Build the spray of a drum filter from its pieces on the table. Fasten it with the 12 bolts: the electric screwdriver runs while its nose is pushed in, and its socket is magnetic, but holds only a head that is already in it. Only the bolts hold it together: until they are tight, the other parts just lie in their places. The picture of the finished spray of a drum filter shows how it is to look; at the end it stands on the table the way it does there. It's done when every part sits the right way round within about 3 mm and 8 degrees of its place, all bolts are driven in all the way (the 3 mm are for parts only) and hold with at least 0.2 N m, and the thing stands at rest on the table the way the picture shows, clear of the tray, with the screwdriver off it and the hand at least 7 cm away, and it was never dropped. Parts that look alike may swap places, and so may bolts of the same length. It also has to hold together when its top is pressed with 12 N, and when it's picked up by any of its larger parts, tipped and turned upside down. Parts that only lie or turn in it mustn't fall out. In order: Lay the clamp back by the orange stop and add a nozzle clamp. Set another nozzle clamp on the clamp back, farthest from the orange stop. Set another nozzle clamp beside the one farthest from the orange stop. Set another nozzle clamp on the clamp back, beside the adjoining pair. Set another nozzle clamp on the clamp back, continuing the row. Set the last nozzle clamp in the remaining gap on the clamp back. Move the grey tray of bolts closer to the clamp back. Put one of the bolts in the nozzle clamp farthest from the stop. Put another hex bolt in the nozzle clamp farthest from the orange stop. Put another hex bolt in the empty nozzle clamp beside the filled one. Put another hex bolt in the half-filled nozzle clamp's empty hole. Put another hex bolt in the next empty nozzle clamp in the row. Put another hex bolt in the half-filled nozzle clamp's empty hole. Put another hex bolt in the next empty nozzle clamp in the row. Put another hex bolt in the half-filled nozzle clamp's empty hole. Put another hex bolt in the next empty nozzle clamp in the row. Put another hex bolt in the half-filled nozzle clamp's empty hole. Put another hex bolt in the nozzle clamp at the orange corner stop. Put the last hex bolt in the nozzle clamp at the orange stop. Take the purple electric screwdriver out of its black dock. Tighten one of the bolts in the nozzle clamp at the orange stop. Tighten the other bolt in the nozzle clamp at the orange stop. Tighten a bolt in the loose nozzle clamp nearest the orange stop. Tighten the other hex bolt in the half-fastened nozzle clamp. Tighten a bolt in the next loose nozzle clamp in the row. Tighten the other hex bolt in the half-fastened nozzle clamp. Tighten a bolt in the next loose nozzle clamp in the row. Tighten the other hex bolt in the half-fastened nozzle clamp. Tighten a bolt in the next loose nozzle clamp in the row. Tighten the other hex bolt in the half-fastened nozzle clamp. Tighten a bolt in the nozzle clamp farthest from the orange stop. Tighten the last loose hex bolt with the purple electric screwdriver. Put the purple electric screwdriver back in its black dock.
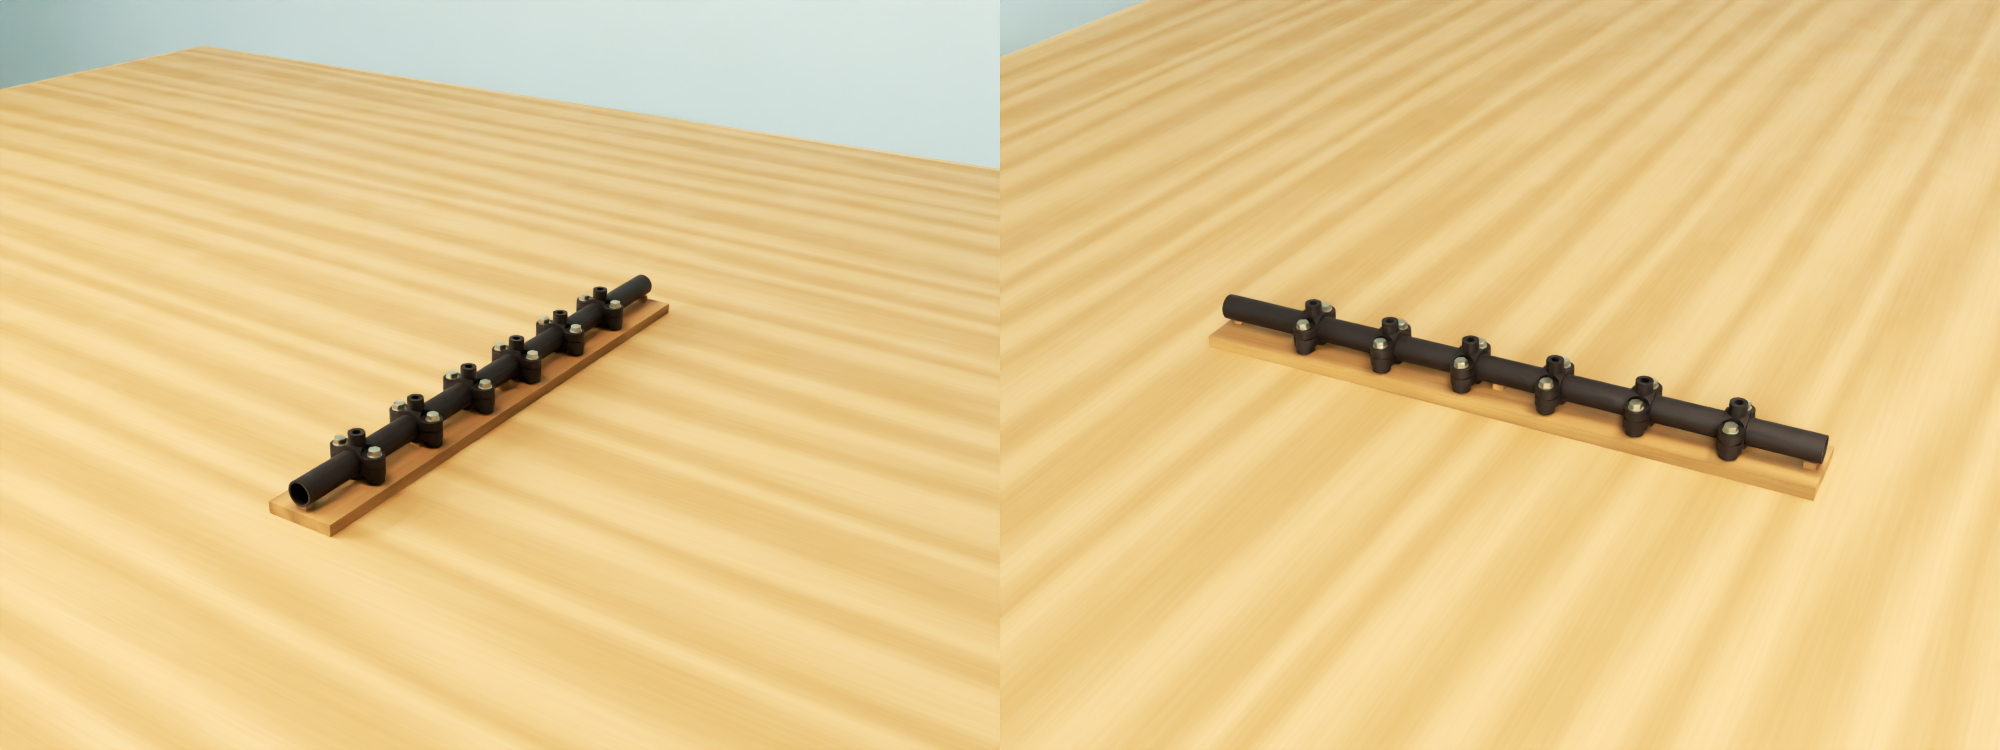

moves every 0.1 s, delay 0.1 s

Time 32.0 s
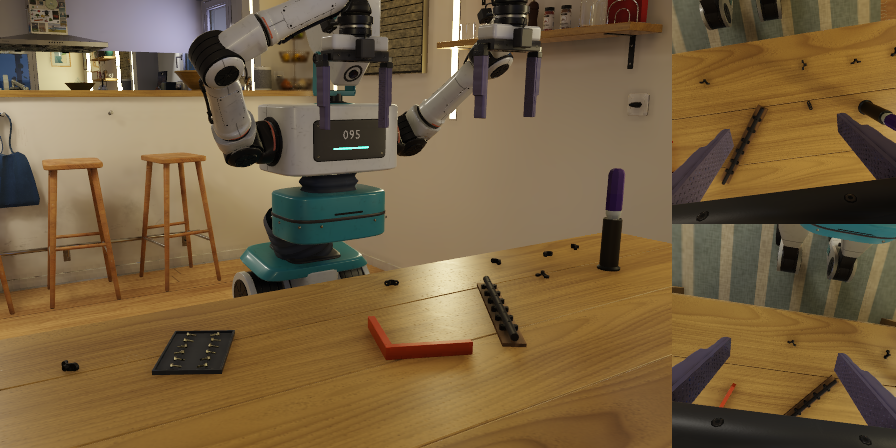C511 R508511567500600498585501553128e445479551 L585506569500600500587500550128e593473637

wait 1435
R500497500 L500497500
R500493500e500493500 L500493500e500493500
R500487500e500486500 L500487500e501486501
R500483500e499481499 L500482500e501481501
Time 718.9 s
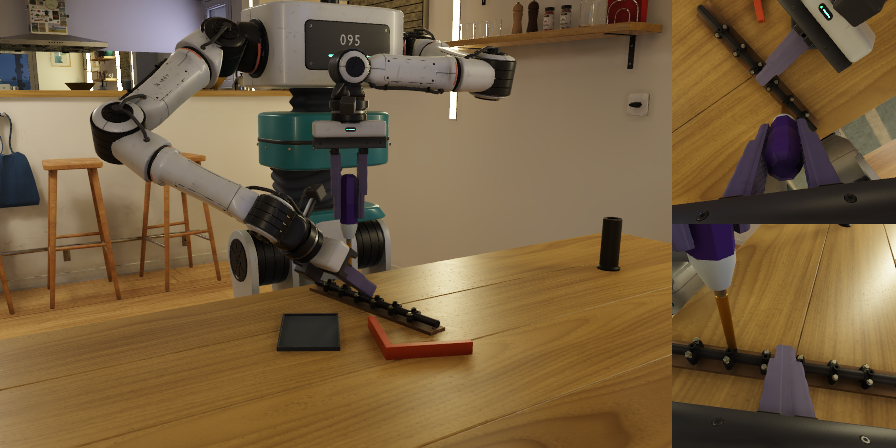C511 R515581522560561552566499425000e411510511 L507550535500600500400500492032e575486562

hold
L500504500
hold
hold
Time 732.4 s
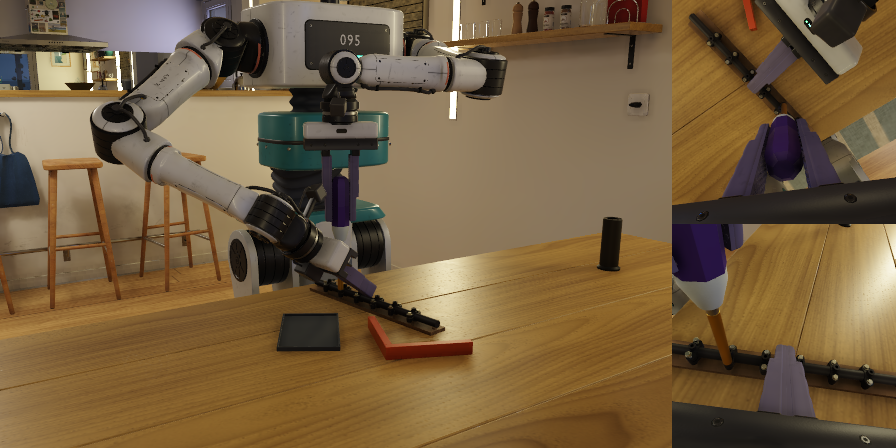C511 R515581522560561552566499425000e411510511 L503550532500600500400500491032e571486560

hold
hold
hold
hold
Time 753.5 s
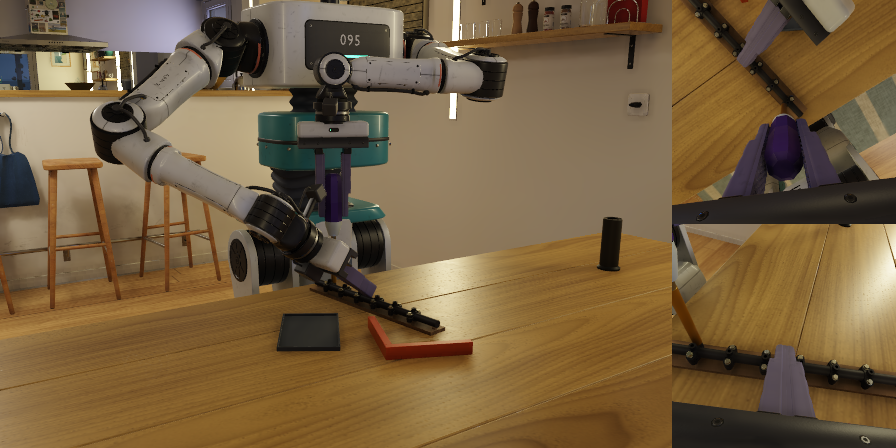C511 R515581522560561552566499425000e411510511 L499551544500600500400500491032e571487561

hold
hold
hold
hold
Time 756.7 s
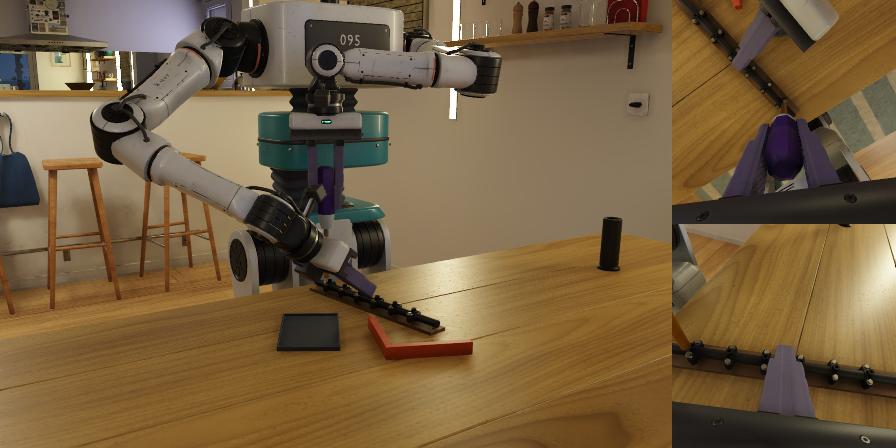C511 R515581522560561552566499425000e411510511 L496547542500600500400500491032e568485559

hold
hold
hold
hold
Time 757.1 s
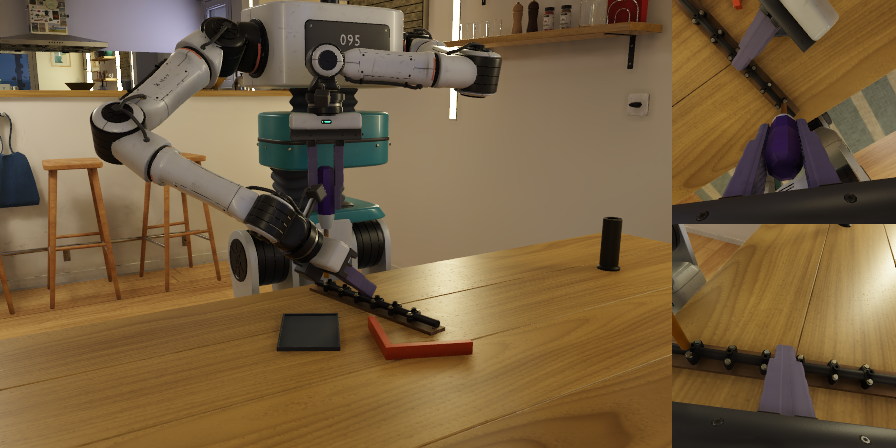C511 R515581522560561552566499425000e411510511 L496547542500600500400500491032e568485559

hold
hold
hold
hold
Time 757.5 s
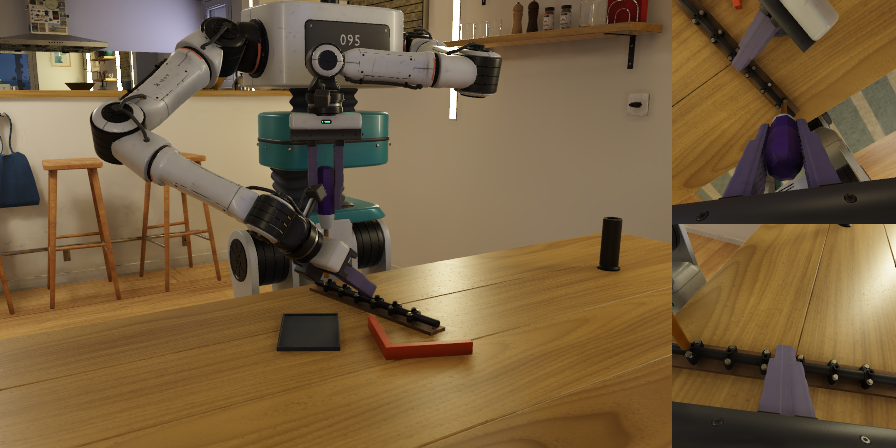C511 R515581522560561552566499425000e411510511 L496547542500600500400500491032e568485559

hold
hold
hold
hold
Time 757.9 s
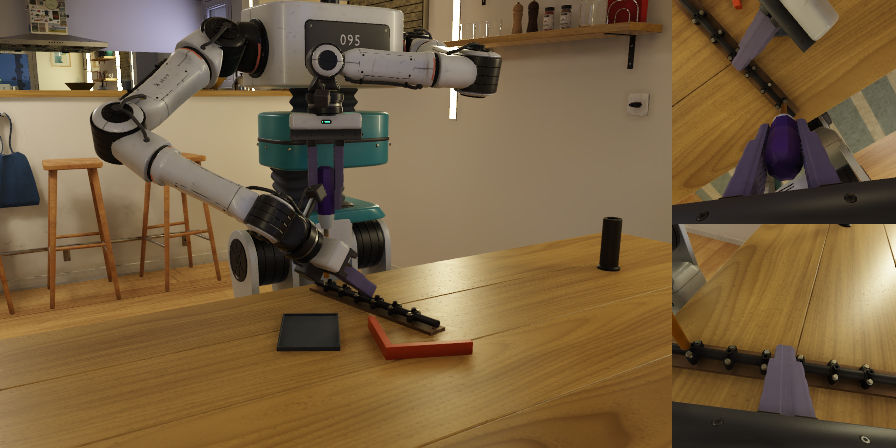C511 R515581522560561552566499425000e411510511 L496547542500600500400500491032e568485559

hold
hold
hold
hold
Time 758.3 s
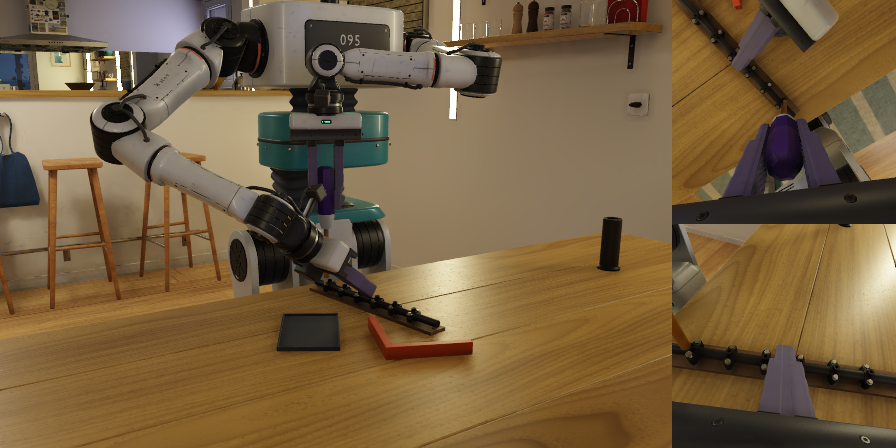C511 R515581522560561552566499425000e411510511 L496547542500600500400500491032e568485559

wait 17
L500500499
L500500498
L499500497
L498501496
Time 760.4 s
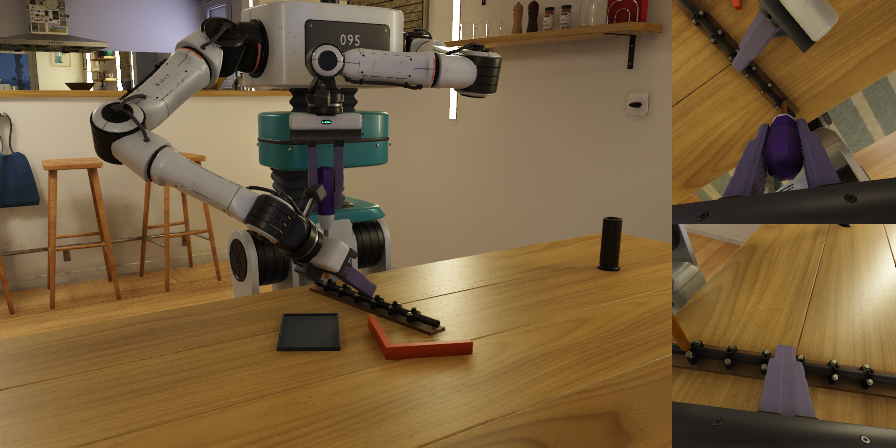C511 R515581522560561552566499425000e411510511 L496547542500600500400500491032e567485559

L499502496
L500504497
L501505499
L501505499
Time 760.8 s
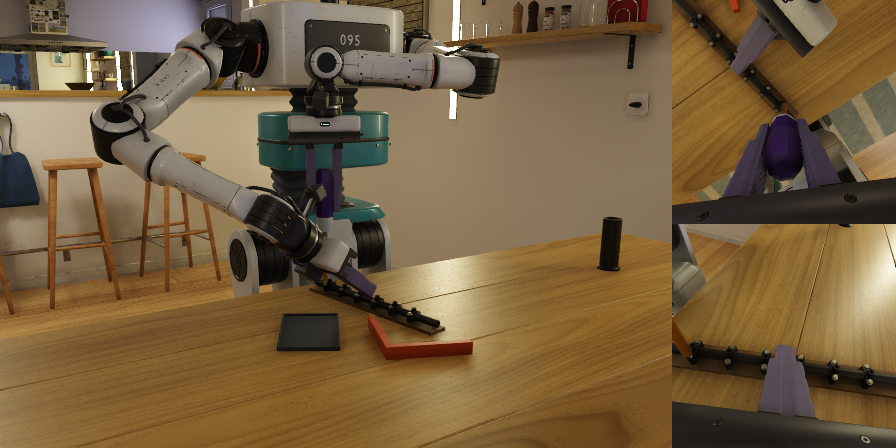C511 R515581522560561552566499425000e411510511 L495548540500600500400500491032e567485559

L501506499
hold
hold
L500505500
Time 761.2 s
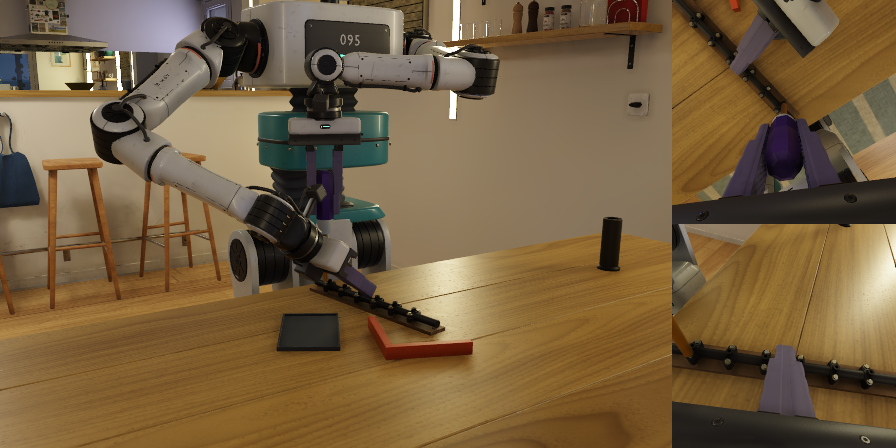C511 R515581522560561552566499425000e411510511 L495549540500600500400500491032e567485559

L500505500
hold
L501504500
hold
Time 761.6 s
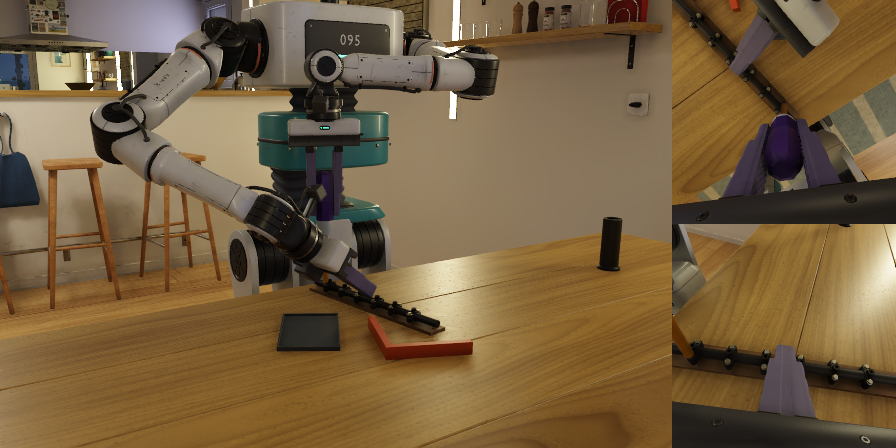C511 R515581522560561552566499425000e411510511 L495550540500600500400500492032e567486559

hold
hold
hold
hold
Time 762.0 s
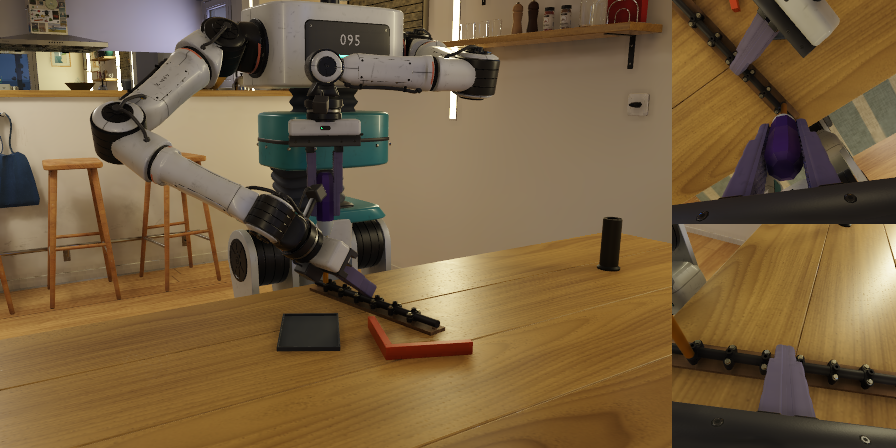C511 R515581522560561552566499425000e411510511 L495550540500600500400500492032e567486559

L500504500
hold
hold
L501504500
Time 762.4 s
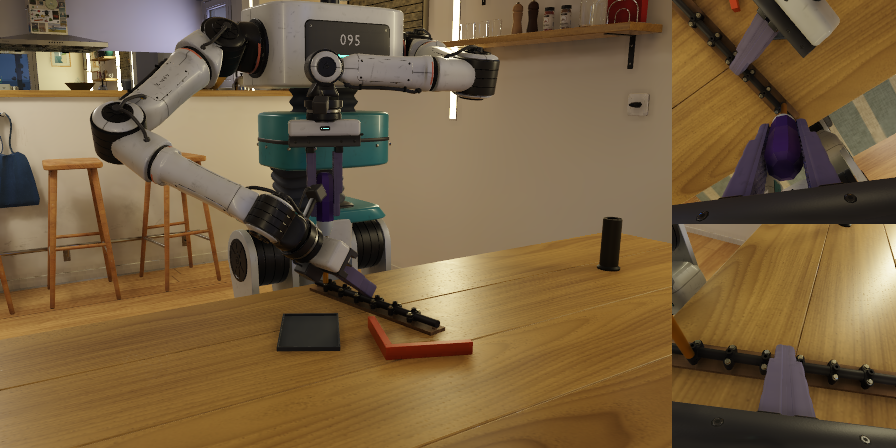C511 R515581522560561552566499425000e411510511 L495550540500600500400500491032e567486559

hold
hold
L500504500
hold
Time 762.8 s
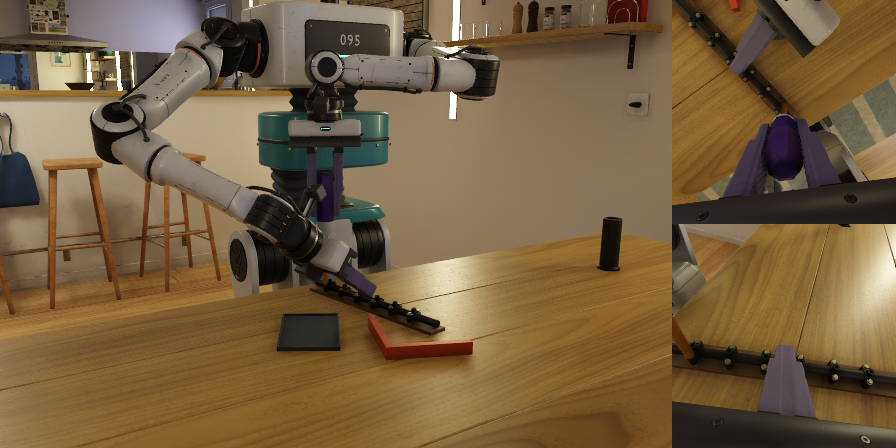C511 R515581522560561552566499425000e411510511 L495550540500600500400500491032e567486559

hold
L501504500
hold
hold
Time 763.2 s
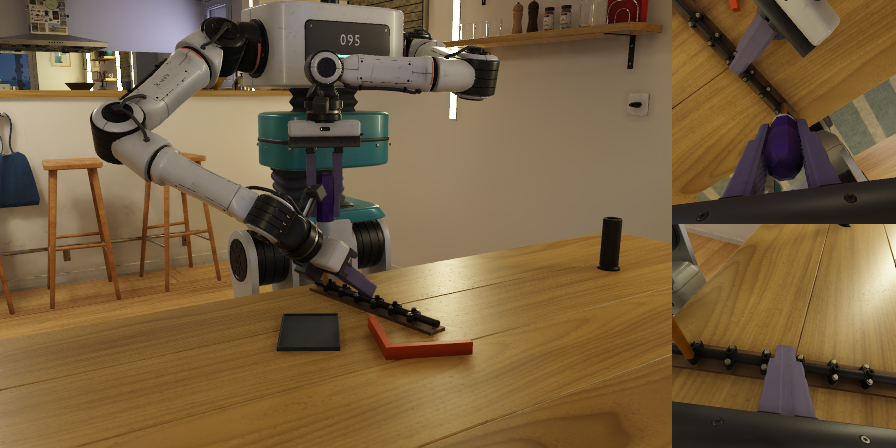C511 R515581522560561552566499425000e411510511 L495550540500600500400500491032e567486559

L500504500
hold
L500504500
hold
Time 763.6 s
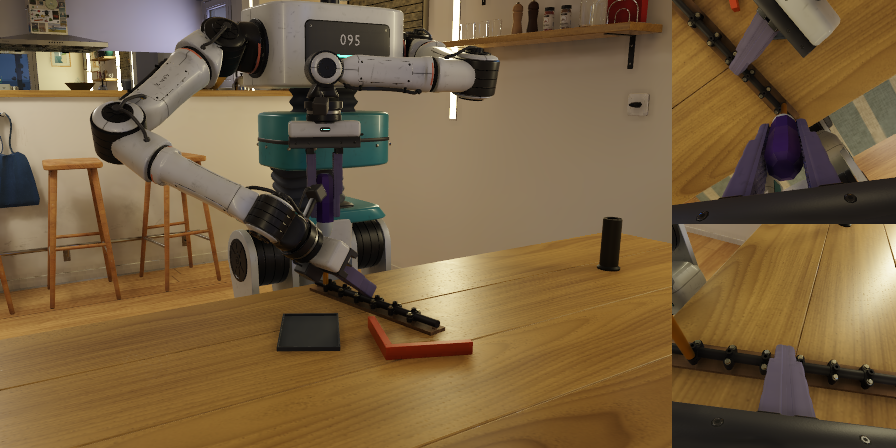C511 R515581522560561552566499425000e411510511 L495550540500600500400500491032e567486559

hold
L501504500
hold
L500504500
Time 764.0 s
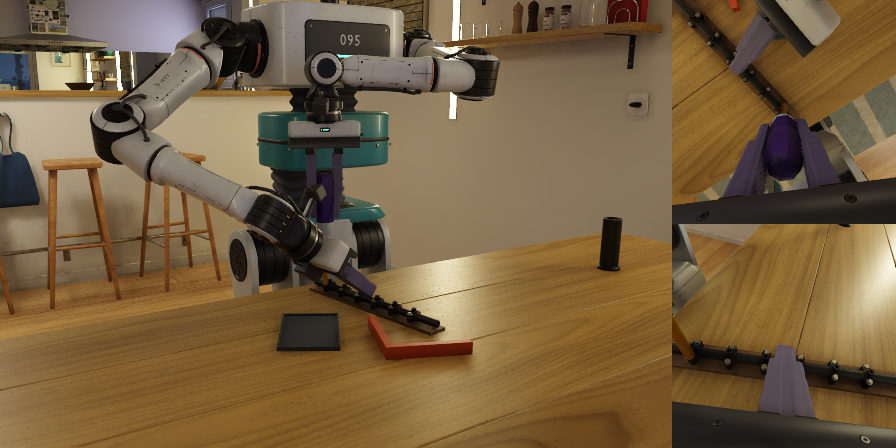C511 R515581522560561552566499425000e411510511 L495550540500600500400500491032e567486559

hold
L500504499
hold
hold
